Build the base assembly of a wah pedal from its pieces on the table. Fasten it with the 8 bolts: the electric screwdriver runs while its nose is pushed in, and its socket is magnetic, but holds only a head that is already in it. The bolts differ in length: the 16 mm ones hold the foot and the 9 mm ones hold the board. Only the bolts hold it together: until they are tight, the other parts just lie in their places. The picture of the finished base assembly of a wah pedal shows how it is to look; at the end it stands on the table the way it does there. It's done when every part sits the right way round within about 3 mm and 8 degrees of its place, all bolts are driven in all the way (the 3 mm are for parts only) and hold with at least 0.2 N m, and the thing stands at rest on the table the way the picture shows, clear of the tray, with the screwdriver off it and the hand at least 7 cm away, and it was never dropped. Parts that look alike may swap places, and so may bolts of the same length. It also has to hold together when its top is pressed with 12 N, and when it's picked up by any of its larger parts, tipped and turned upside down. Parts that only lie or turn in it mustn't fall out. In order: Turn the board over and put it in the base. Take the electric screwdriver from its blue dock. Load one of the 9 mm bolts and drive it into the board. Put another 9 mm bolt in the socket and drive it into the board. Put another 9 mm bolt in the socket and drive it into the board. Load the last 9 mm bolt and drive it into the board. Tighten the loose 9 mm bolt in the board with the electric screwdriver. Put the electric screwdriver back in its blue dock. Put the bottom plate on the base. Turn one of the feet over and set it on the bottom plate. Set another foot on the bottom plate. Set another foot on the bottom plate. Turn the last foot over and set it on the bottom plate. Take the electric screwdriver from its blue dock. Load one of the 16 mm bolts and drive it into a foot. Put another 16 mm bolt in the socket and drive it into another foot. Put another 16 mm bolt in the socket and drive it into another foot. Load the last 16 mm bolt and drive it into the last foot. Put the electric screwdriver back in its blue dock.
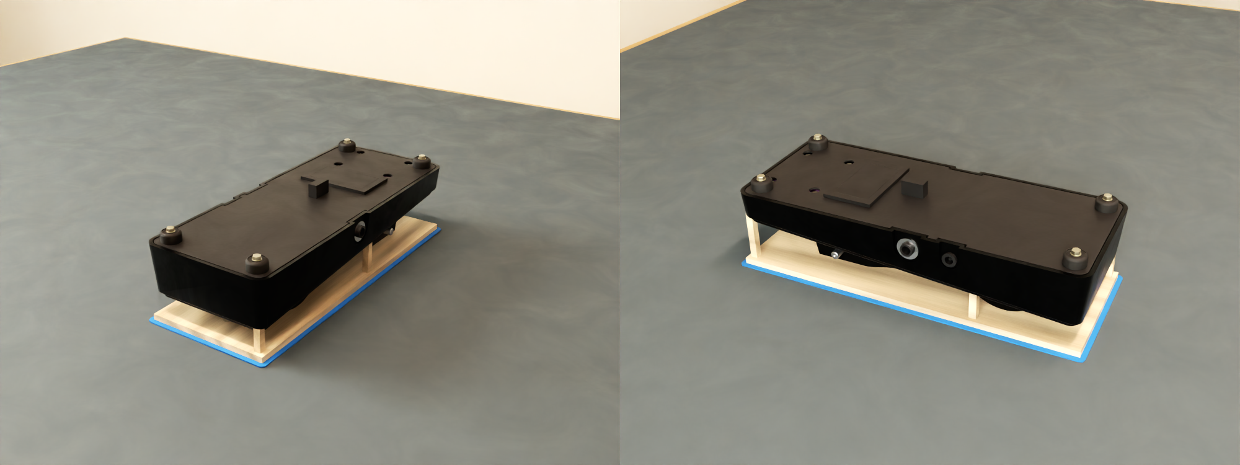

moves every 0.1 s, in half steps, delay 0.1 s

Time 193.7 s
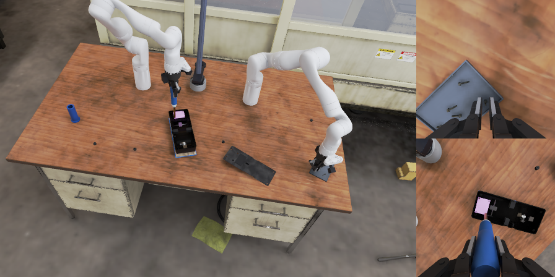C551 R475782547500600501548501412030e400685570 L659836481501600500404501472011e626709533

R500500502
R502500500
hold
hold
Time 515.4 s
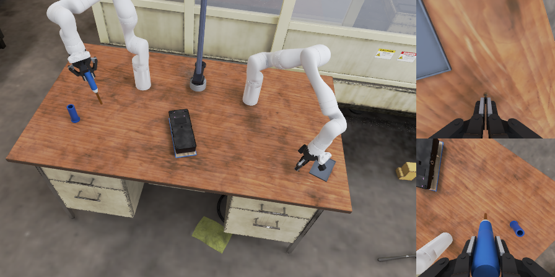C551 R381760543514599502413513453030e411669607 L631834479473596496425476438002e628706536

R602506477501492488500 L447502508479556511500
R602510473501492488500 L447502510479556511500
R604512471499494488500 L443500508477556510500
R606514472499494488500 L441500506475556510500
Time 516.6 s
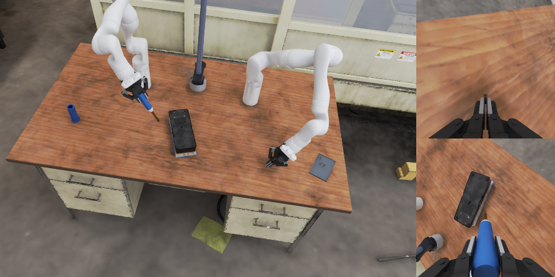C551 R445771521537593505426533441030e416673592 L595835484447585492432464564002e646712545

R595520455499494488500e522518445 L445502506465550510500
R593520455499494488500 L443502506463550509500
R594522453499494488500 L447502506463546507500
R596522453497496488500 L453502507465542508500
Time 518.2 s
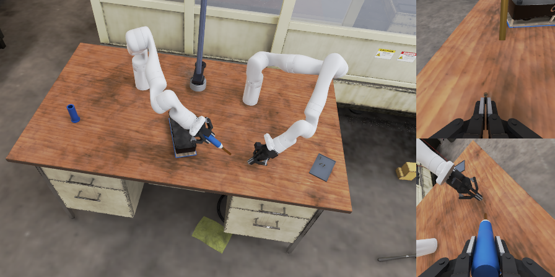C551 R526791483563577510450549429030e443709544 L576836486434575490486500599002e658727547

R574530477499498492500
R555528486498500494500
R532522494
R518516501
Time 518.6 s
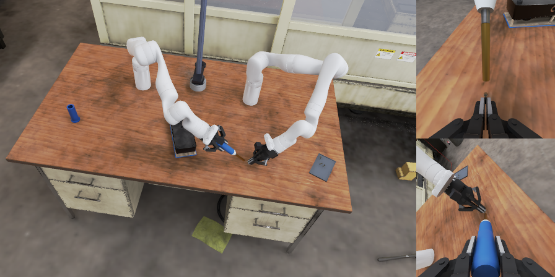C551 R538797480565575510452551428030e449718539 L576836486434575490486500599002e658727547

R506506500
R500500498 L500498500
hold
hold
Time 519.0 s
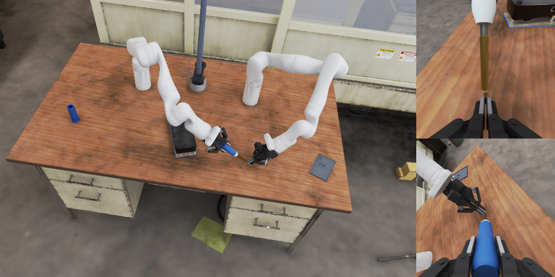C551 R539799480565575509452551428030e450719539 L576836486434575490486500599002e658727547

L500502500
hold
hold
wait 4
L500498500
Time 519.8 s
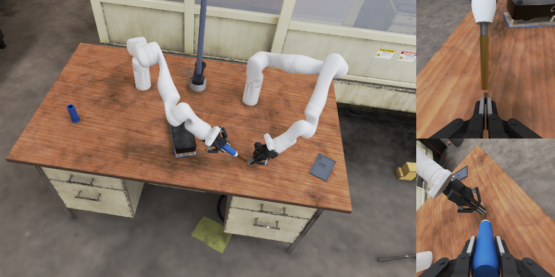C551 R539799480565575510452551428030e450719539 L576836486434575490486500599002e658727547

hold
L500500500
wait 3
L500498500
hold
hold
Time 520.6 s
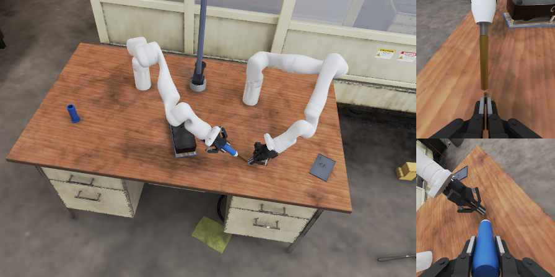C551 R539799480565575510452551428030e450719539 L576836486434575490486500599002e658727547

L500500500
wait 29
R504496502
R506496504
hold
R504500502
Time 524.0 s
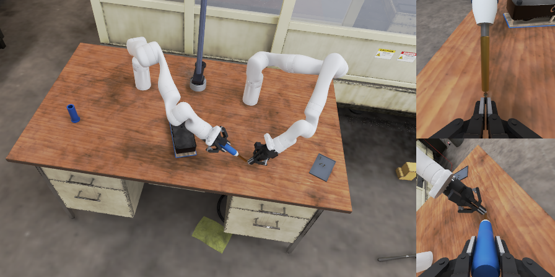C551 R540799480565575510452551428030e450719539 L576836486434575490486500599002e658727547

hold
R502502500500500498500
hold
R500500500
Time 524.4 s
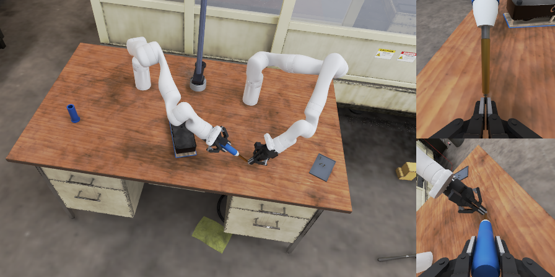C551 R541799480566575509453551428030e450719539 L576836486434575490486500599002e658727547

hold
R502498500
R502498500
R502500502
hold
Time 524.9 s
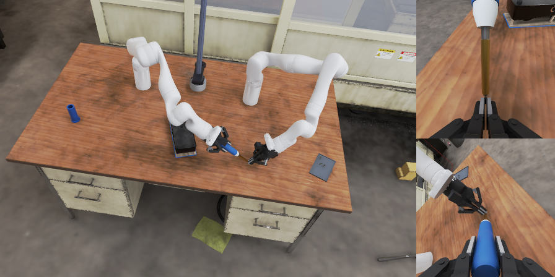C551 R541799480566575509452551428030e450719539 L576836486434575490486500599002e658727547

R502500500
hold
R502500500
hold
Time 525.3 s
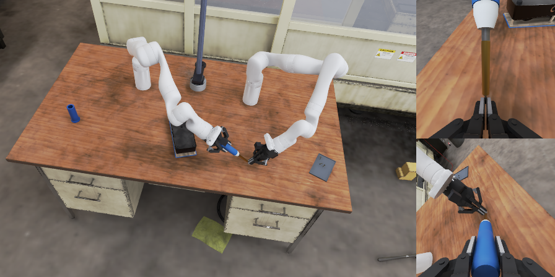C551 R541799481566575509452551428030e450719539 L576836486434575490486500599002e658727547

R502502500
R500498500 L500498500
hold
hold
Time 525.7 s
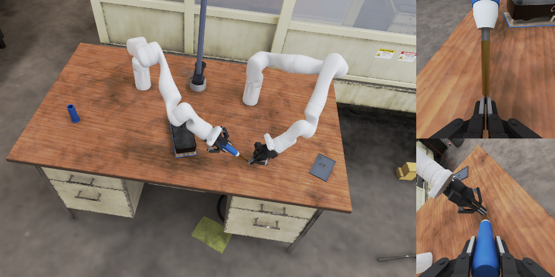C551 R541799481566575509453551428030e450719539 L576836486434575490486500599002e658727547

hold
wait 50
R500500498
hold
hold
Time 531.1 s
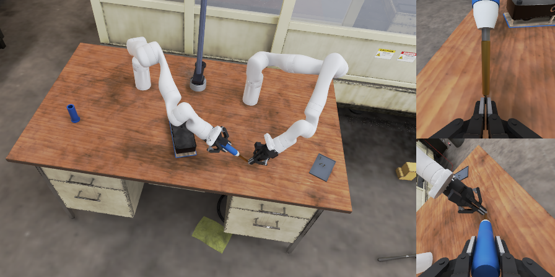C551 R541799480566575509452551428030e451720539 L576836486434575490486500599002e658726547

R502500500504504500500
R502498502512514501500
R502500502520524503500
R500500502524528502500
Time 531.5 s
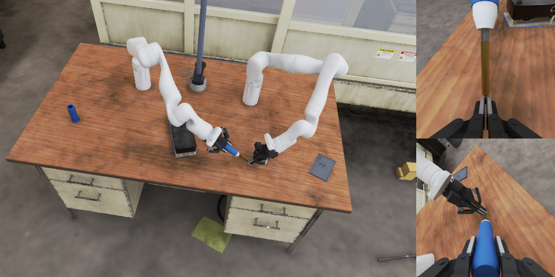C551 R541800481566575509447554435030e451719540 L576836486434575490486500599002e658726547

R500500500524526504500
R500502500524526504500
R500502500524526504500
R500502500524528504500
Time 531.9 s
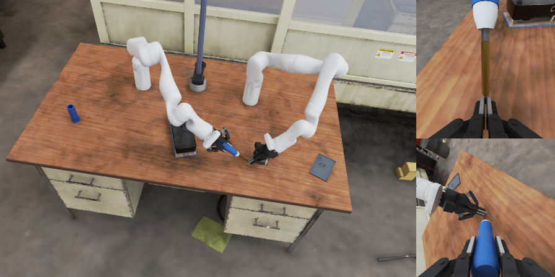C551 R541800481565575509435562457030e452719540 L576836486434575490486500599002e658726547

R500502500524528504500
R500500498524526504500
R502500500524526504500
R502500500524526504500
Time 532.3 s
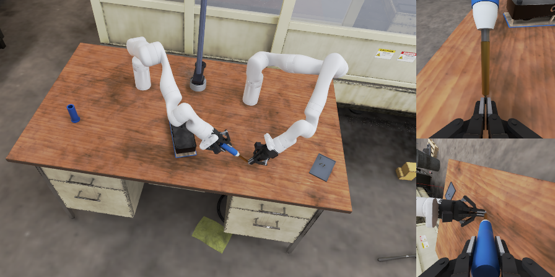C551 R541800480565575509428566479030e453719540 L576836486434575490486500599002e658726547

R502498502522528504500
R500498502522528504500
R498498502524526504500
R498500500524526504500
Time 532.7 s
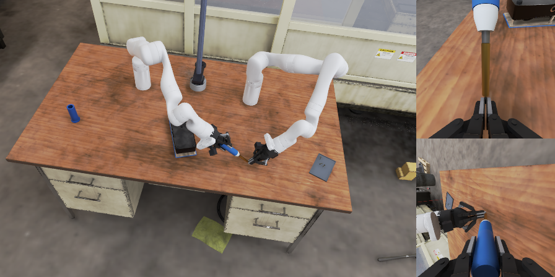C551 R541800481565575508424565508030e454719541 L576836486434575490486500599002e658726547

R500500500524526504500
R500500500524526504500
R500500500524526504500
R500502500524528504500
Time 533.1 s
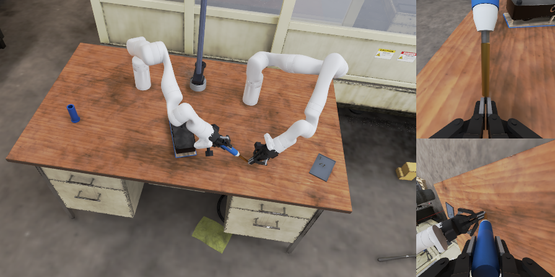C551 R541800481565575509427560533030e455719542 L576836486434575490486500599002e658727547

R500500500524526504500
R500500500520522503500
R502500500512512501500
R502500502504504500500
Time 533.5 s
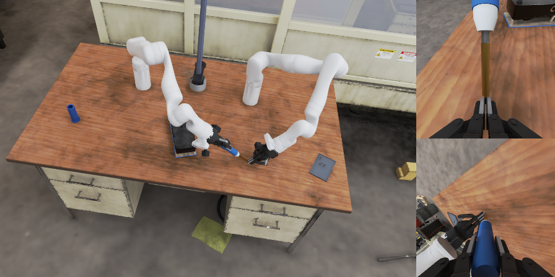C551 R541800481565575509434551554030e456719542 L576836486434575490486500599002e658726547

hold
hold
hold
hold
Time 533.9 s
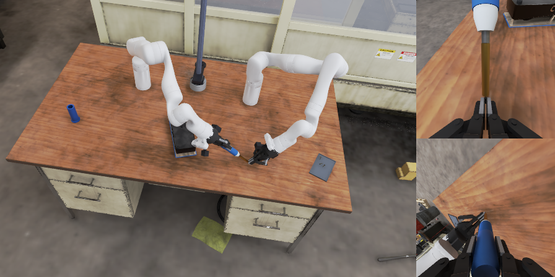C551 R541800481565575509434551555030e456719542 L576836486434575490486500599002e658726547

Re479506486
Re479506486
Re479506486
Re479506486
Re479506486
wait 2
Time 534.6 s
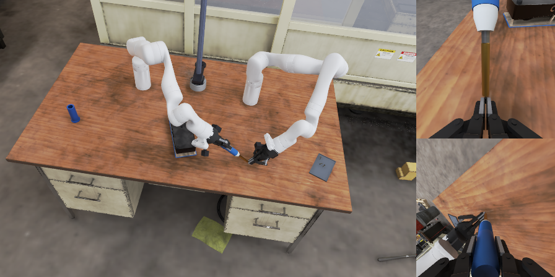C551 R541800481565576508434551555030e454719541 L576836486434575490486500599002e658726547

hold
hold
hold
hold
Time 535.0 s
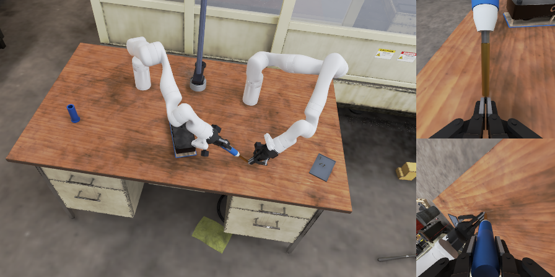C551 R541801481565575509434551555030e453719540 L576836486434575490486500599002e658726547

hold
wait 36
L498500500500500500504
hold
hold
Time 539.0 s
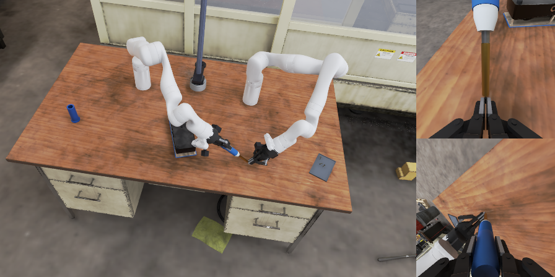C551 R541801481565575509434551555030e454719540 L575836486434575491486500599011e658726547

hold
hold
hold
R498498498
hold
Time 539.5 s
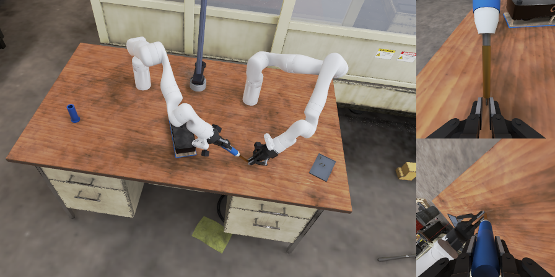C551 R541801481565575509434551555030e454719540 L576836486434575490486500599010e658726547

hold
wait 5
R494492500 L506494500502498500500
R484480501500500500500 L518482503504494500500
R469468510502502504500 L534476504510486499500
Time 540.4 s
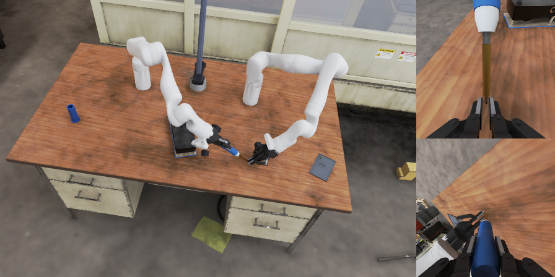C551 R540799481565575509434551555030e453718541 L577834487435575490484499599010e658725548

R458460529503506510500 L542482507520472499500
R450460555505508516500 L546490505530460498500
R449460573507510521500 L550496508536452499500
R450464583506512523500 L550498506536448499503
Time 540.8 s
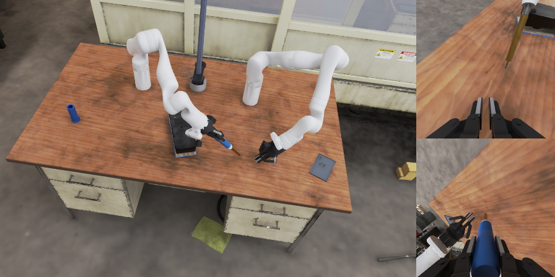C551 R530791491558581508432542560030e450703551 L586831488438578488459481589010e656717553

R448470586506514523500 L551500510536446499500
R448472584506514523500 L549500510536446499500
R450472585506512525500 L552500508534446498496
R452472589506512525500 L552500508534444500500
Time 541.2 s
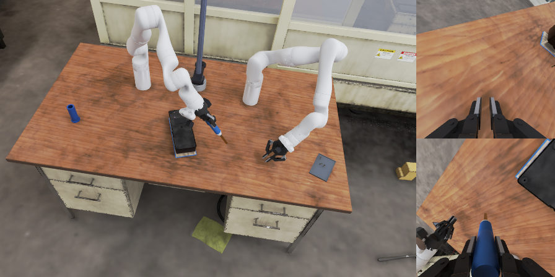C551 R520786506546588505433531568030e449691565 L596831490443581486432463563013e652711554

R452470589504514524500 L554500506532444500500
R448470586502514524500 L552500506532444500500
R448472586502514524500 L552498508530444500500
R448474588502514522500 L549498510530442502500
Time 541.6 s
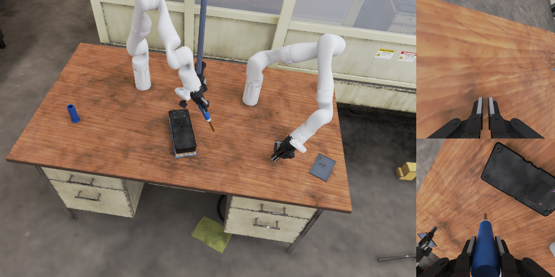C551 R510780525531595503436518575030e447680583 L607831491449584483415452520007e647705556

R450474589502516522500 L547498509528442502500
R450474589502516524500 L546500507528442502500
R452472587502516524500 L550500508526442502500
R452472583500514522500 L550500508526442504500
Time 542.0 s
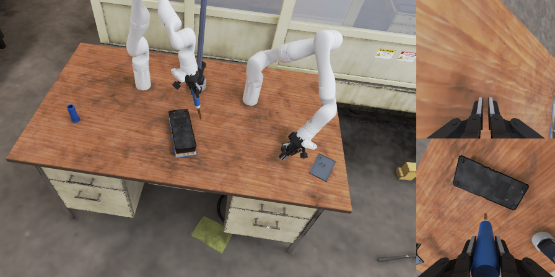C551 R498774545514599501445507583030e441672603 L618831493456587480419452468007e642700556

R458478577501514520500 L550498506526440504500
R465490564499512518500 L550500506524440504500
R472504548501508514500 L552500508522440504500
R482514531501504508500 L550500508522440506500
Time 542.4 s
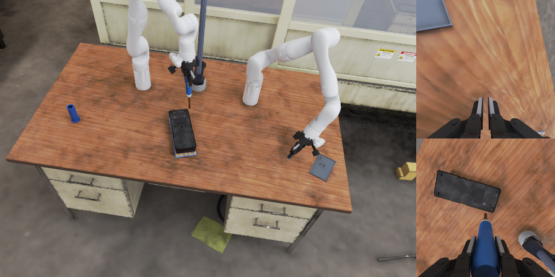C551 R490771559502600499452501587030e435670612 L629831494462590477444458429007e638697556

R491518515502502504500 L548500507522440506500
R500512506 L550500508520438505500
R502506500 L550498508518438507500
L551500510518438507500
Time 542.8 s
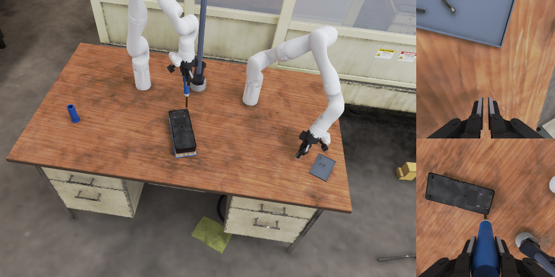C551 R489774561500600500452500588030e435670612 L637831496468591475478467408007e635696555

L552500508518440507500
L548500505515440509500
L550500508513438509500
L551500510513436509500
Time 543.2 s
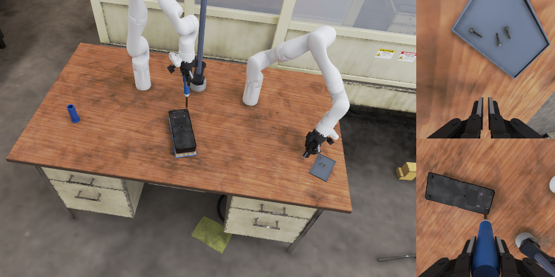C551 R489774561500600500452500588030e435670612 L650831498475593472529480406007e633696553

L550498508513438509500
L550498508511438511500
L550500508509438511500
L550500508509438511500
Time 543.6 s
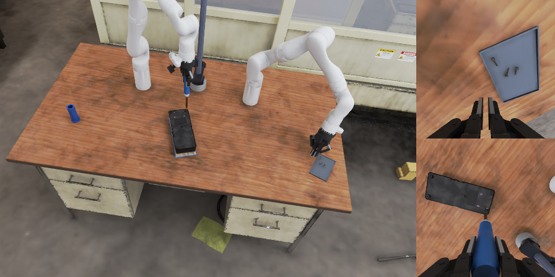C551 R489774561500600500452500588030e435670612 L659830499480593470564490424007e632696551

L544502505507442511500
L538510505505450508500
L532520506505462508500
L520526501504474506500
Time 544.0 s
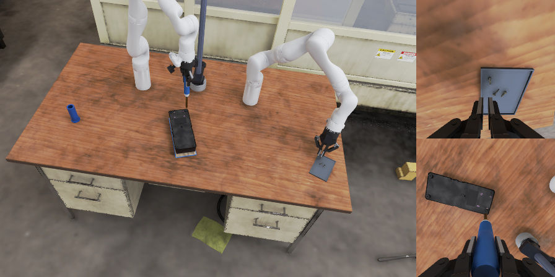C551 R489774561500600500452500588030e435670612 L668832500486594468590499457007e632699548

L512528503502486502500
L504520500
L502510502
hold
